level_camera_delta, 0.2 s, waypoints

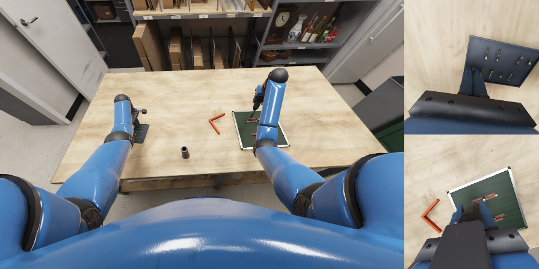R 334 578 585, 4 94 34, 99 0 -12, 37. L -444 755 533, -5 100 0, -8 -1 -100, 6. Base. Camera 773, 0 86 52, 100 0 0

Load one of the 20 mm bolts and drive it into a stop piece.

R499498497500500500490 L501502499500500496502 B500500500
